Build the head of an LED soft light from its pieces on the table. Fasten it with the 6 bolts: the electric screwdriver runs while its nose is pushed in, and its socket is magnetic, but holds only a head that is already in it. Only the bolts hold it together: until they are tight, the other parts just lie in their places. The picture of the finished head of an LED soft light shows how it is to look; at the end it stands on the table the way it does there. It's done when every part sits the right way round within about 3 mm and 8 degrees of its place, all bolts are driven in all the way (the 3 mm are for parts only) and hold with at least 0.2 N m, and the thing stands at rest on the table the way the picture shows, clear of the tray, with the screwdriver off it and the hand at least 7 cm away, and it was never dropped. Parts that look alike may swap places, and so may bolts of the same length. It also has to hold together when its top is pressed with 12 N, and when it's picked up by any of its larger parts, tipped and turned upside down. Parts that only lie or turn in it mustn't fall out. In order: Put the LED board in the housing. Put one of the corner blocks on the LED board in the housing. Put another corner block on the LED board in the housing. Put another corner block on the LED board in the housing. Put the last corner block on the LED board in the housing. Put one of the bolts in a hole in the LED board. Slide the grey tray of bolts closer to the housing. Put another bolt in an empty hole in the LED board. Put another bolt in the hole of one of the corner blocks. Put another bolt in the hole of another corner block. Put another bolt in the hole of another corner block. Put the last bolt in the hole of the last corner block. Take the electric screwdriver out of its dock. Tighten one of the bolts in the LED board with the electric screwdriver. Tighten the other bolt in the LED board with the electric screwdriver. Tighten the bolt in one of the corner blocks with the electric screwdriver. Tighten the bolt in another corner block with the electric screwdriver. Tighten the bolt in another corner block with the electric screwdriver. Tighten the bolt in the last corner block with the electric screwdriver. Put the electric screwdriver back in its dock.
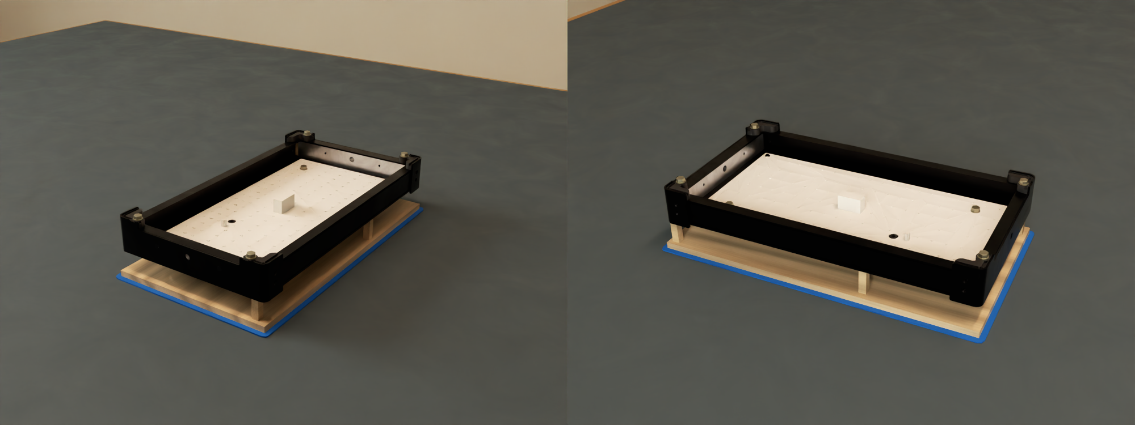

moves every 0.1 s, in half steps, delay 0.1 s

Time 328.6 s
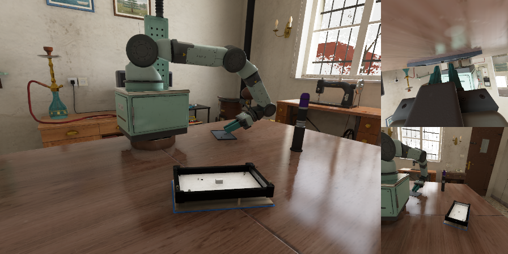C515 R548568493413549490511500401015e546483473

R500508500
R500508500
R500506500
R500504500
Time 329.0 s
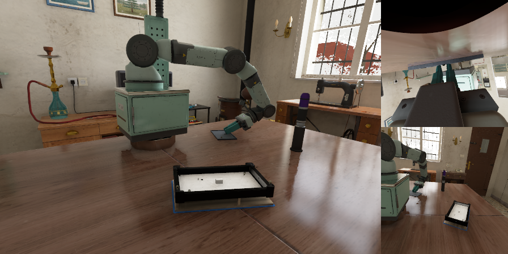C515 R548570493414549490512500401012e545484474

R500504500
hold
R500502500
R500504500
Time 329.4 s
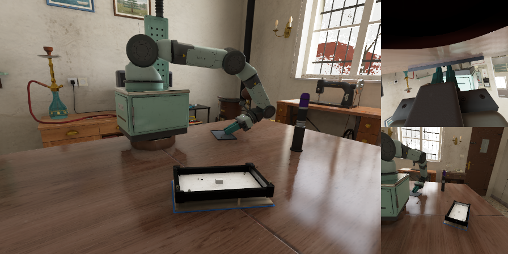C515 R548571493413549490512500401012e545485474

R500500500
hold
hold
hold
hold
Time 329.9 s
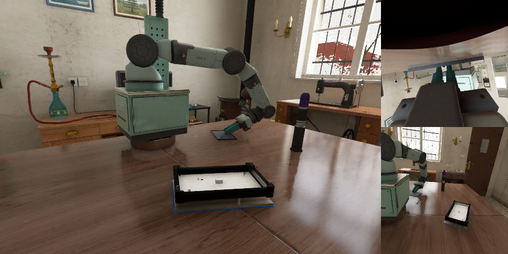C515 R548571493414549490512500401012e545485474

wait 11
R500500500500500500496
hold
hold
R500500500500500500497
hold
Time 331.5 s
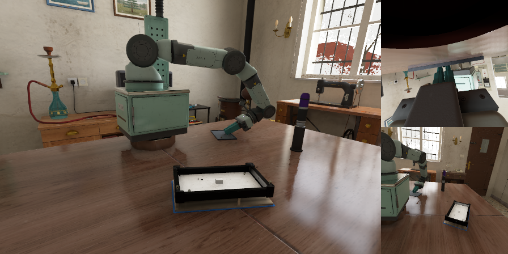C515 R548571493414549490512500401007e545485474

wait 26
R500498500
R500492500
R502480498
R510464489500498498500
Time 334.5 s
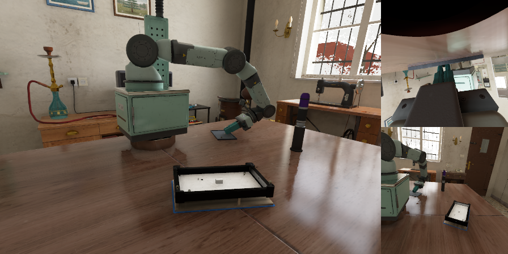C515 R548570493414549490512500401006e545484474

R519450479501494494500
R528442464502488484500
R527442451503482476500
R527446437506478473500
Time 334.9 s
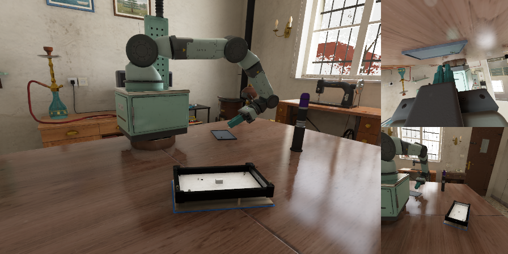C515 R552559487419556485518500402006e546473472

R524454431506478473500
R521460428508478473500
R518462422508478471500
R514468419510478473500
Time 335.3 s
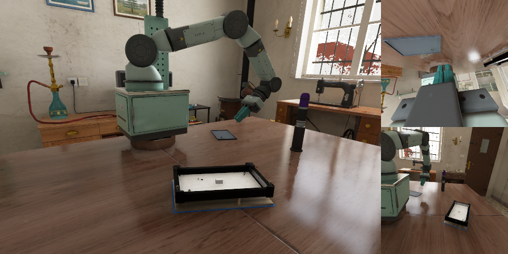C515 R557550473435572477533500406006e543452465

R512472415510478473500
R511478413512478473500
R507482412514478474500
R505484410514478476500
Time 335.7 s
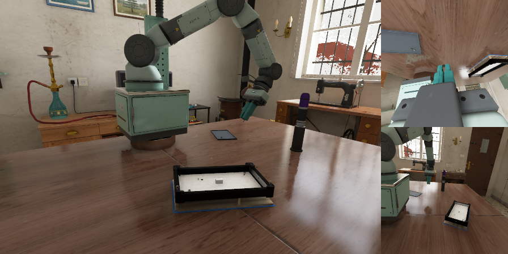C515 R560544455454585475548500412006e536435456

R503486410514480476500
R501490407516480476500
R498494407517478478500
R495496408517478478500
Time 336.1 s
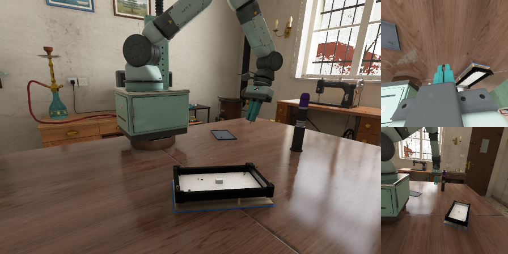C515 R560542435473594480561500421006e527423442

R494498406519478479500
R491502410519480479500
R489506409521478479500
R488510415521478481500
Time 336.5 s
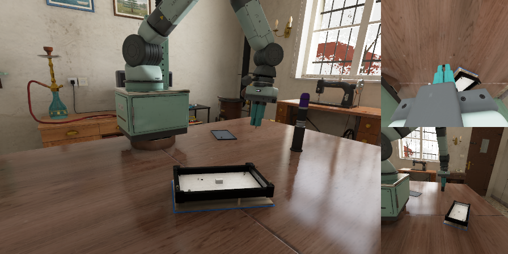C515 R559542416491599491573500432006e517419425

R484514413521480481500
R482518415523480481500
R479520420525478483500
R479522426525478483500
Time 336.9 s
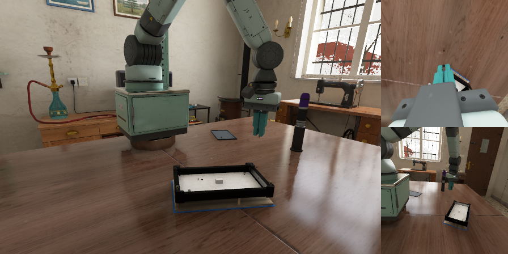C515 R556545398504600507583500444006e504422403

R472528427525478483500
R467536437524480487500
R463540446522482489500
R471538463513490492500
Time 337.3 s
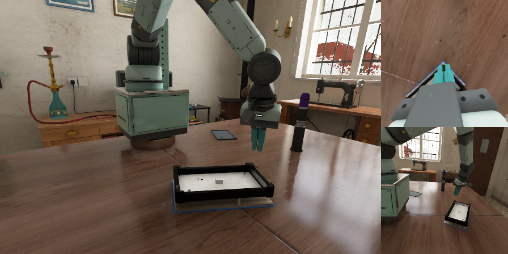C515 R550551383511596526590501457006e488436382

R483530479505496497500
R493522493
R496518499
hold
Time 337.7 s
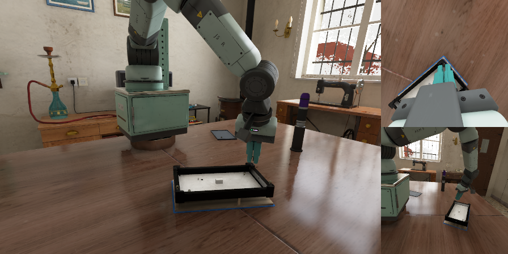C515 R546557379513595530592500460006e482445376

hold
R500500500
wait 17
R500502500
R500506500
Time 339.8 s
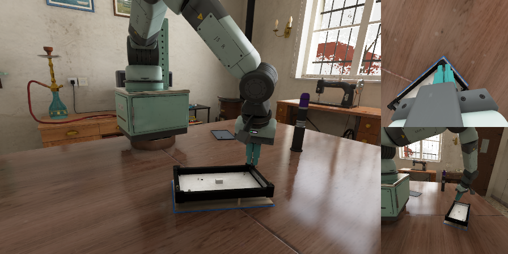C515 R546558379513595530592500460006e482445375

R500508500
hold
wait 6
R500502500
hold
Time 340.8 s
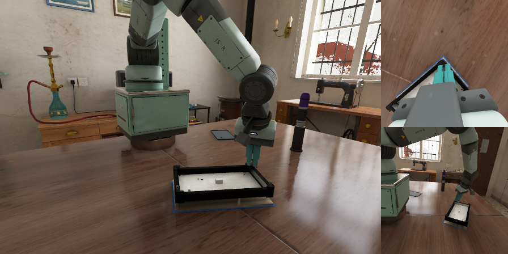C515 R546559379513595530592500460006e483446375

R500504500
R500504500
R500506500
R500506500
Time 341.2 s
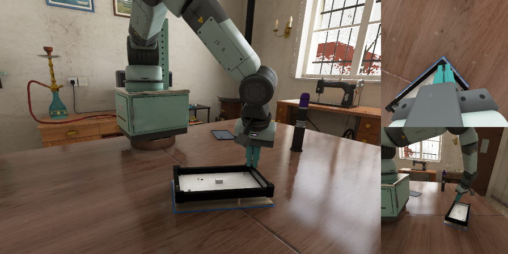C515 R546560379513595530592500460006e483447375

R500506500
hold
R500504498
R500504498
